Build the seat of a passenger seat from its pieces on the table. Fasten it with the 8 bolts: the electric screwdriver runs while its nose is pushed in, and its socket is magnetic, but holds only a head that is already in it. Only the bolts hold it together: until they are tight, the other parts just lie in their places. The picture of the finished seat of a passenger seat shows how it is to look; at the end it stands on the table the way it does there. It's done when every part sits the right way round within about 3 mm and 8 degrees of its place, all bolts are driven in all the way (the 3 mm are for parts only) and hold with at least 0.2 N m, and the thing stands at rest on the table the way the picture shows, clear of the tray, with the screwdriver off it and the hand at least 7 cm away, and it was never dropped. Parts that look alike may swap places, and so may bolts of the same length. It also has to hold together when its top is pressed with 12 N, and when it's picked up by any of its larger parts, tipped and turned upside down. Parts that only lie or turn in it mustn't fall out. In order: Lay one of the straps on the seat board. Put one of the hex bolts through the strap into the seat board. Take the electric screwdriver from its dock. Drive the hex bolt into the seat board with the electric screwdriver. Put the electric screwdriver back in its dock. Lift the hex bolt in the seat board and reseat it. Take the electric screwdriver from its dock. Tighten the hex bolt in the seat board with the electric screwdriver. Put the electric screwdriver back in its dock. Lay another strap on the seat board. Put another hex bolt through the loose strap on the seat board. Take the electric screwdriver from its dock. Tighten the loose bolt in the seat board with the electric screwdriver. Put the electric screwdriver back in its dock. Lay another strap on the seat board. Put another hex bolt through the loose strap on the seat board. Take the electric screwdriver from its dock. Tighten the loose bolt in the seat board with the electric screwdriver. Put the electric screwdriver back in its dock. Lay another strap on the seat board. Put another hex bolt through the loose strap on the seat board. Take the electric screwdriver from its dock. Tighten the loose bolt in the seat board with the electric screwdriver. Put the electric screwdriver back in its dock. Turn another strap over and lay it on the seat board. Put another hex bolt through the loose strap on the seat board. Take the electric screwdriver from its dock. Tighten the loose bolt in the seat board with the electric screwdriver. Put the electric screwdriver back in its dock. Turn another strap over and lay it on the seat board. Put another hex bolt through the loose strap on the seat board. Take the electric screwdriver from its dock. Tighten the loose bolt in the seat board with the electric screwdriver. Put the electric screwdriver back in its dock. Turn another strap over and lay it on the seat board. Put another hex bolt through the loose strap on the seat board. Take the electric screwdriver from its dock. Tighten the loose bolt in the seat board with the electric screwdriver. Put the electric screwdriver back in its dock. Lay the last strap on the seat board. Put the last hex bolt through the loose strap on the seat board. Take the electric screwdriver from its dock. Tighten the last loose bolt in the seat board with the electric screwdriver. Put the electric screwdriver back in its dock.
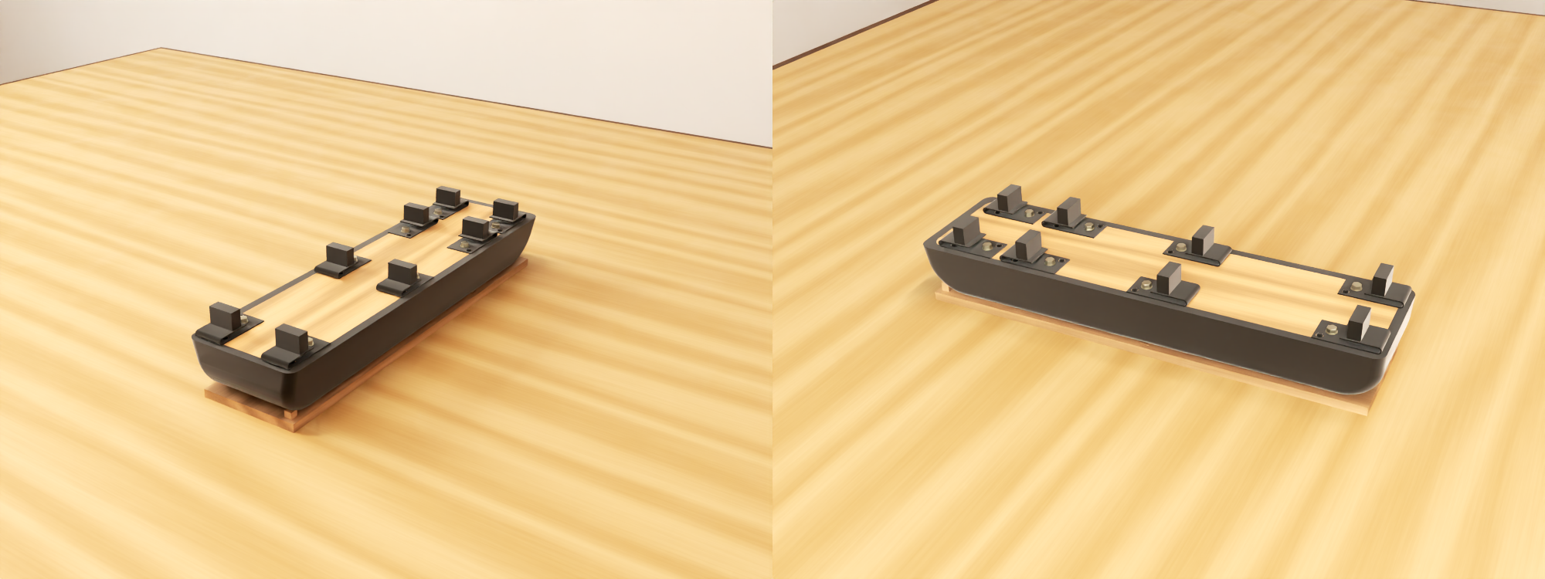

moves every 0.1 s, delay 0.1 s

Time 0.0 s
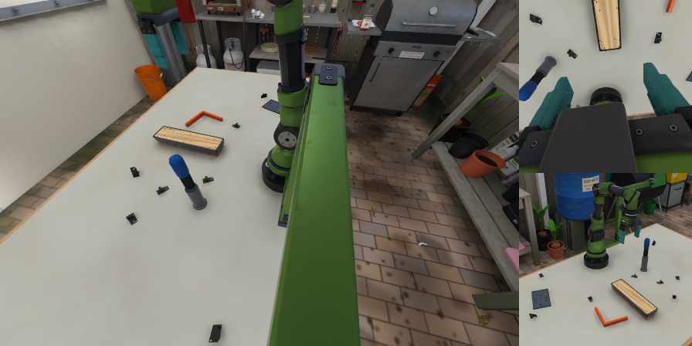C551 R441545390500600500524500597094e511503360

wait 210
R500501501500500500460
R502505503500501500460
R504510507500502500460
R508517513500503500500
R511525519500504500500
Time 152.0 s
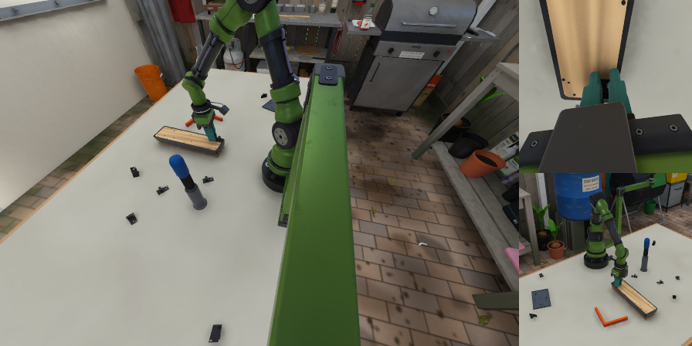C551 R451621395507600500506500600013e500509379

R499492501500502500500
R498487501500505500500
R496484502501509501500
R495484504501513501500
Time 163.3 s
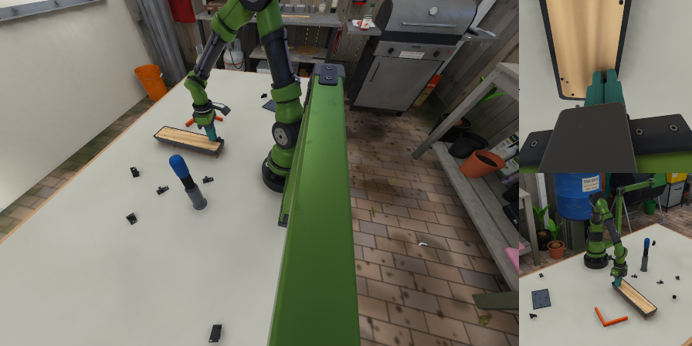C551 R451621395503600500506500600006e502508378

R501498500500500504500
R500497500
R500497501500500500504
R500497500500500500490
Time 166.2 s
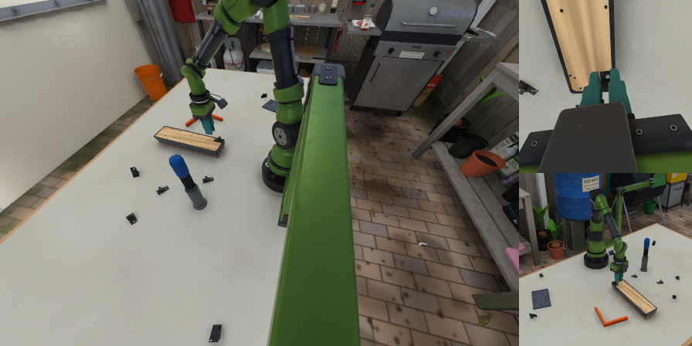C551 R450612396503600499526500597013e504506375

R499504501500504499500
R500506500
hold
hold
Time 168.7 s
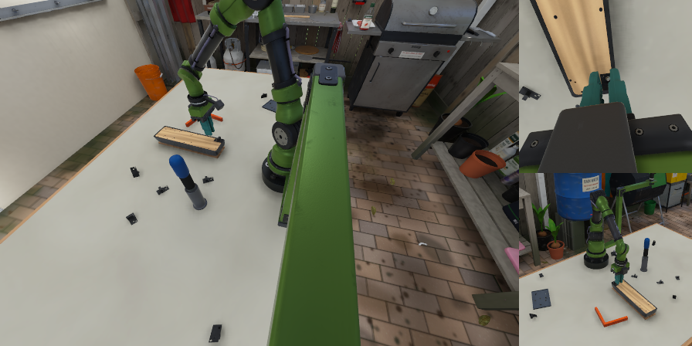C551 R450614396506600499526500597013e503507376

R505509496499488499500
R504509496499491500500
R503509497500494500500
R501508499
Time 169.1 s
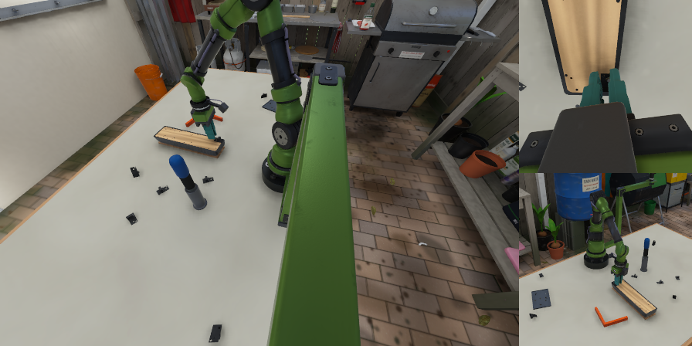C551 R452618394507600499509500600013e502508377

R499506501
R499504501
hold
hold
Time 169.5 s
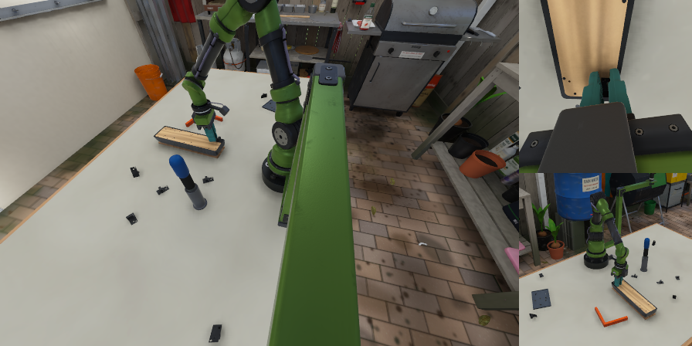C551 R452621394507600500507500600013e500509378

hold
hold
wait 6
R500499500
hold
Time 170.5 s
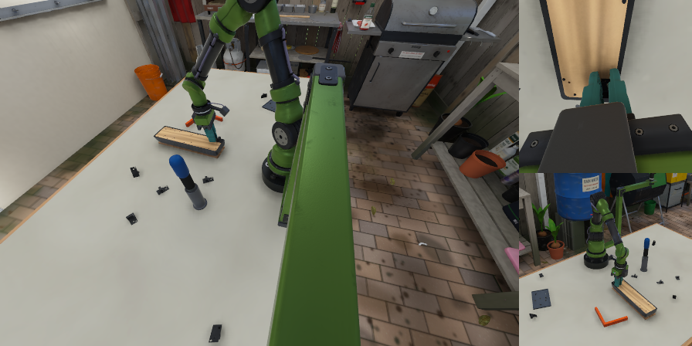C551 R452621394507600500507500600013e500509378

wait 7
R500500500500500500495
hold
hold
hold
hold
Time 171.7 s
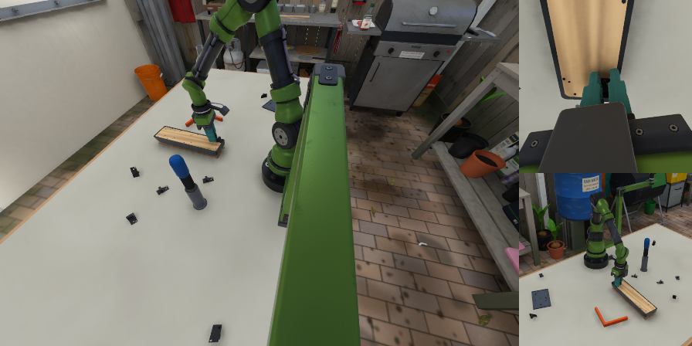C551 R452621395507600500507500600007e500509378

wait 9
R500500500500500500497
hold
hold
hold
hold
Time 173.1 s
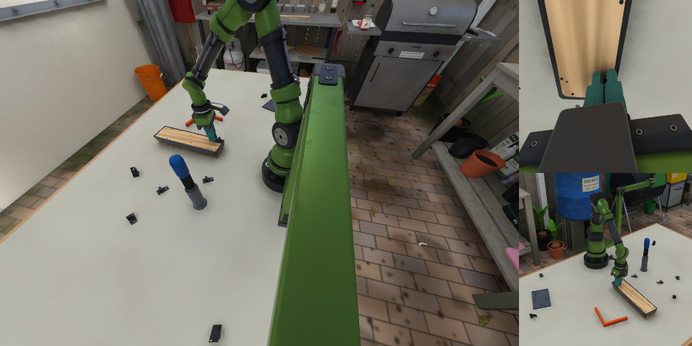C551 R452621394507600500507500600006e500509378

hold
hold
hold
R500500500
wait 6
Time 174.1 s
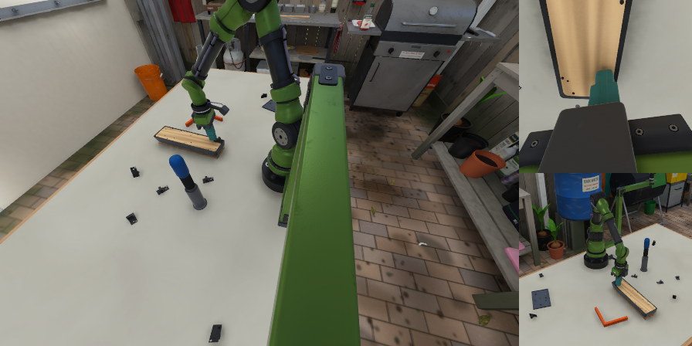C551 R452620394507600500507500600000e501509378

hold
hold
hold
hold
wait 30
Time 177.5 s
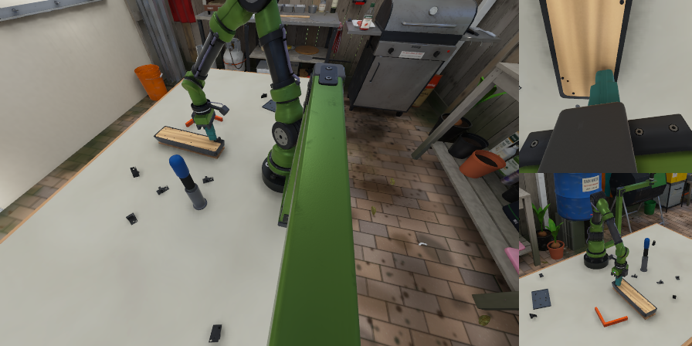C551 R452620394507600500507500600000e501509378

hold
hold
hold
hold
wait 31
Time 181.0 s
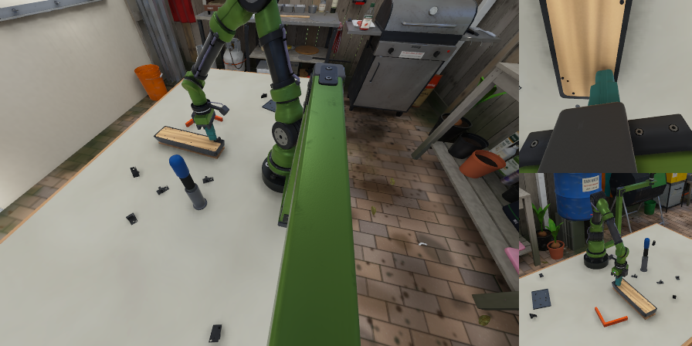C551 R452620394507600500507500600000e501509378

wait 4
R500500500500500500516
hold
hold
hold
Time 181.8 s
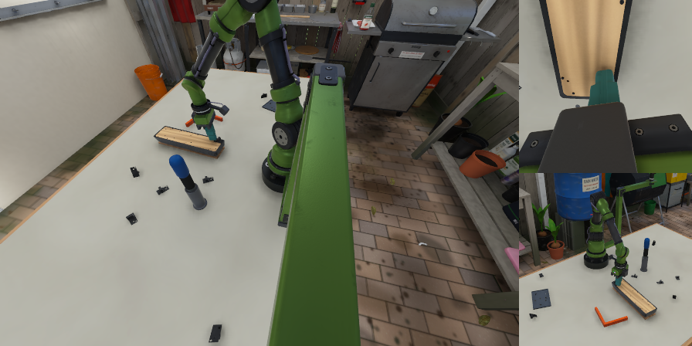C551 R452620394507600500507500600000e501509378

hold
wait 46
R500499500500500500495
R500497500
R499496500498498500500
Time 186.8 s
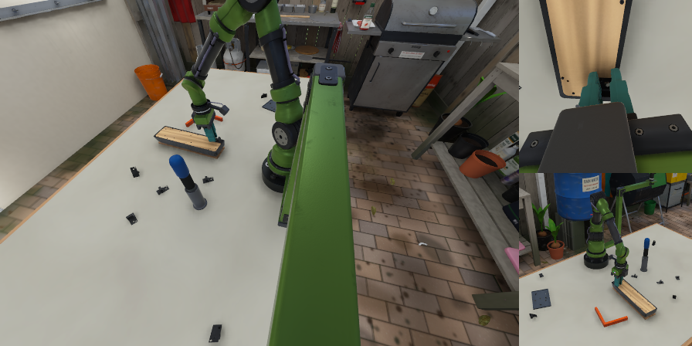C551 R452620394507600500507500600016e501509378

R499498500495494500505
R499500499493491500500
R500501499492489501500
R500500500492489501500
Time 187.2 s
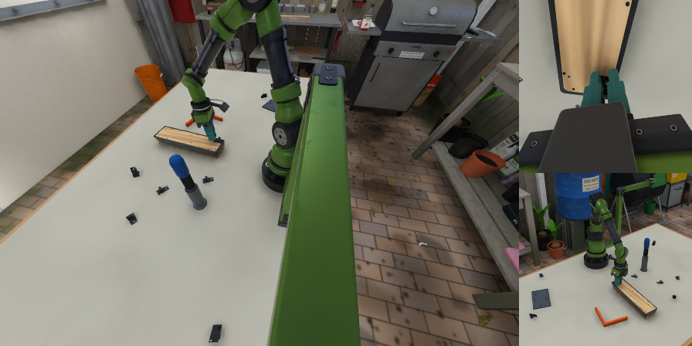C551 R451619394507600494499506600011e501509380

R500500500492489501500
R500500499492489501500
R500500499492490501500
R500501499494492501500
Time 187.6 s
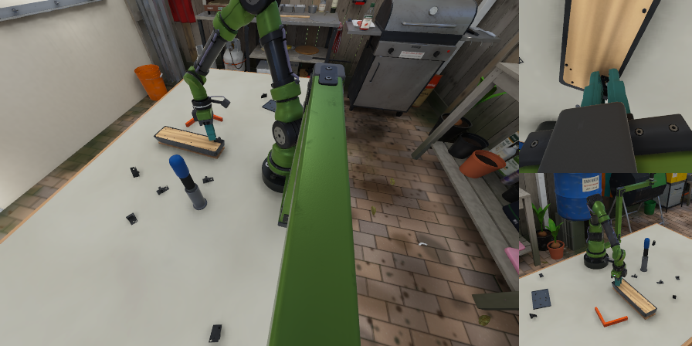C551 R451619394508598483482518597011e502511385

R499501499496495501500
R500502499
R501503499
hold
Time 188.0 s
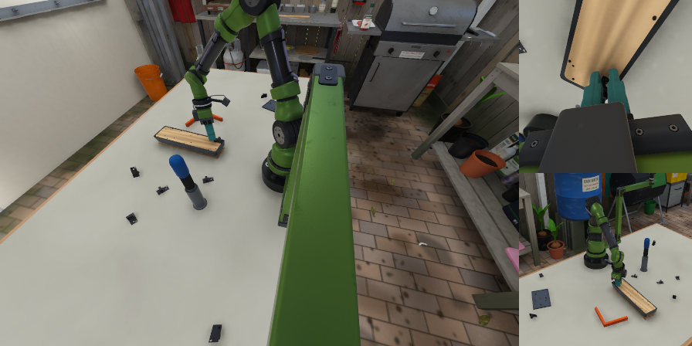C551 R451620394508597477474524594011e502512388

R501502500
R500503500
hold
hold
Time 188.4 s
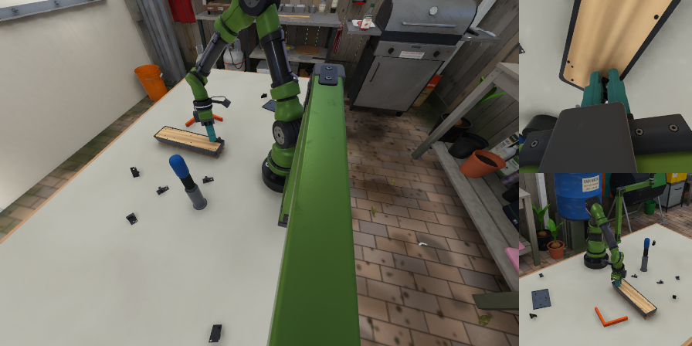C551 R452621393508597477474524594011e501513388

hold
hold
hold
hold
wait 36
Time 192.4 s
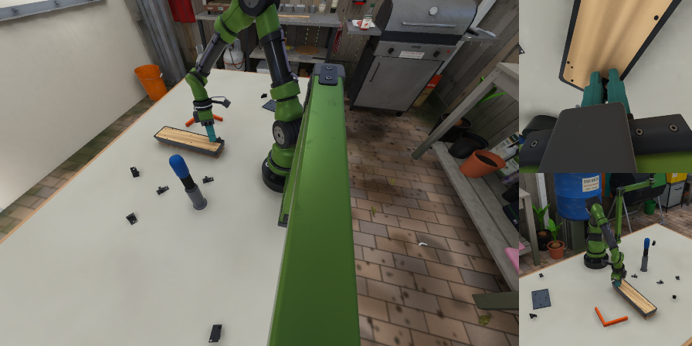C551 R451621393508597477474524594011e501513388

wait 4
R500500500500500500503
R500500500500500500503
R500500500500500500503
R500500500500500500497
hold
hold
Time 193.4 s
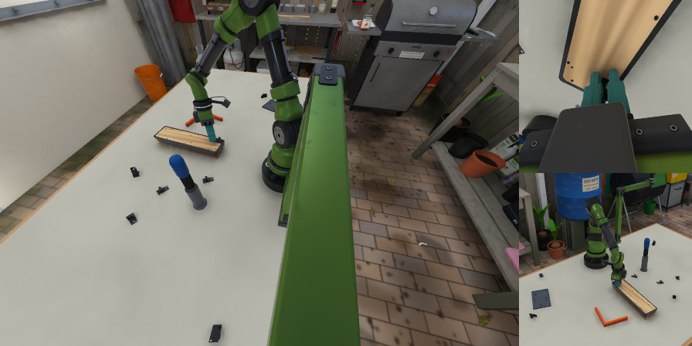C551 R451621393508597477474524594011e501513388

R500500500500500500506
hold
hold
hold
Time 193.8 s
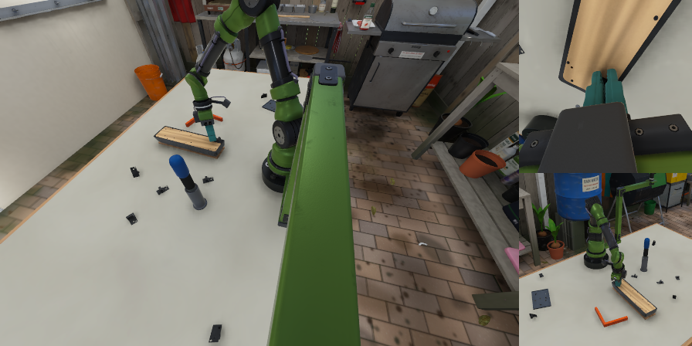C551 R451621393508597477474524594007e501513388

hold
hold
hold
hold
hold
hold
hold
hold
hold
hold
hold
R500500500500500500497
hold
hold
hold
hold
hold
R500500500500500500504
hold
hold
hold
hold
hold
hold
hold
hold
hold
hold
R500500500500500500490
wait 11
R500500499500498501500
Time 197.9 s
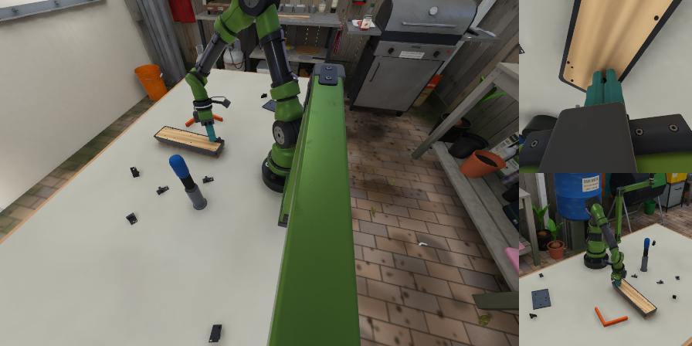C551 R451621393508597477474524594005e501513388

R501501499500494502500
R501501499499492502500
R501501499498491502500
R501501499499491503500
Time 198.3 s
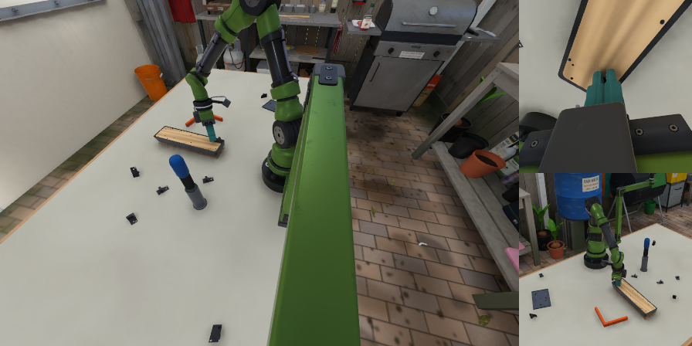C551 R452621393508597477465524591005e502513388

R501500499499491503500
R501500499499494502500
hold
R501501500500499500500
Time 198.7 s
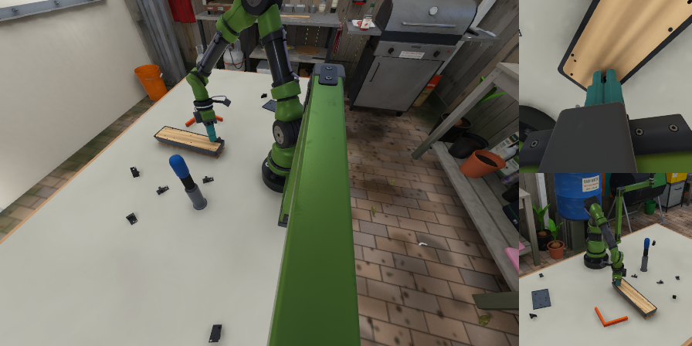C551 R452621393507597477455523586005e503513389

hold
hold
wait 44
R500501500500498501500
R500501499499494502500
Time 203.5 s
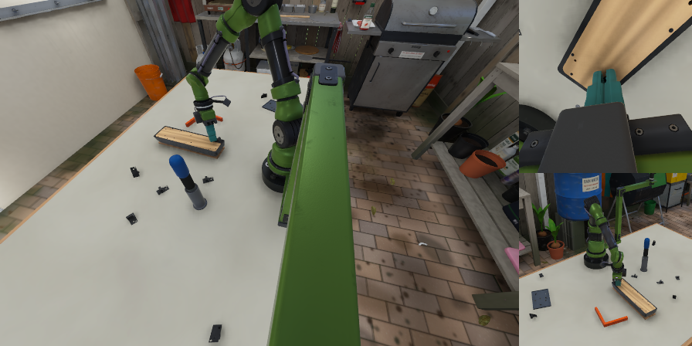C551 R452621393507597477454523586005e503513389

R500501499499491503500
R500500499499491503500
R500500500499491503500
R501500500499491502500
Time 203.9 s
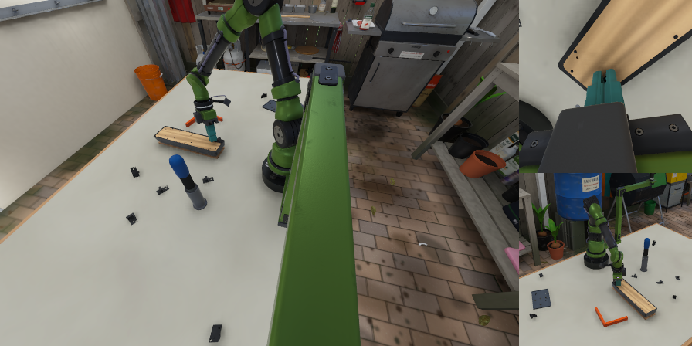C551 R452621393507597477445523580005e503513389

R500500500499494502500
hold
hold
hold
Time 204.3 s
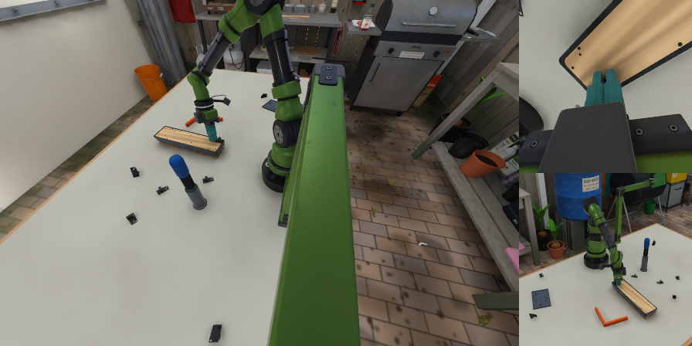C551 R452621392506597476437522575005e504513390

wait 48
R500499501
hold
R500499500
R499498499
hold
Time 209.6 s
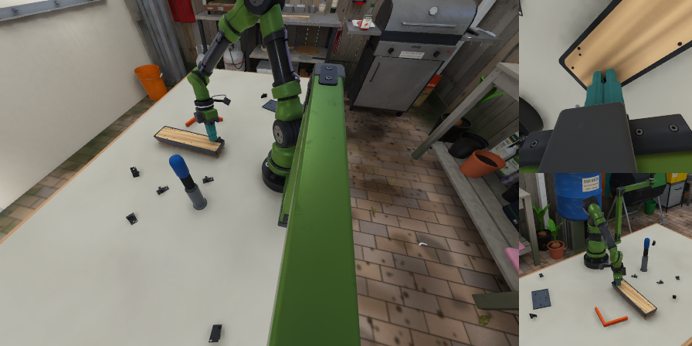C551 R452621393506597476437522575005e504513390

R500499500
hold
hold
hold
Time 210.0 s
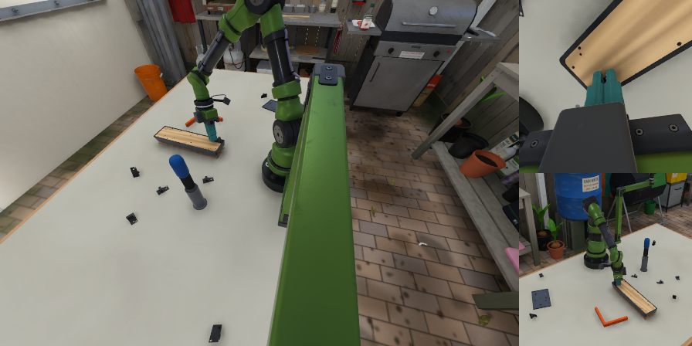C551 R452620393506597476437522575005e504513390

hold
R500500500
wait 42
R500499500
R500498501
R499497501
R499496501
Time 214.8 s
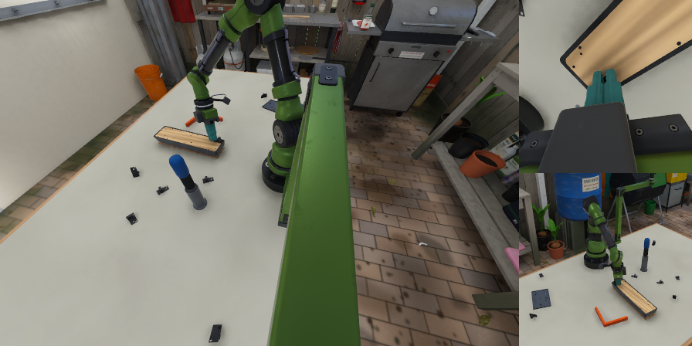C551 R452620393506597476437522575005e504512390

R500494501
R500493500e500496492
R500495500
hold
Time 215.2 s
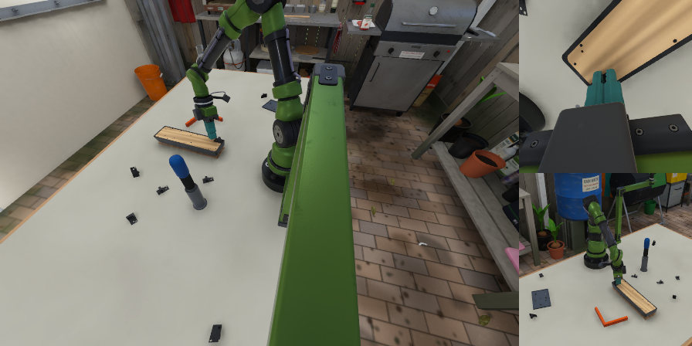C551 R452617393506597476437522575005e505511387

hold
hold
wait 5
R500498500501501499500
R499496499501503499500
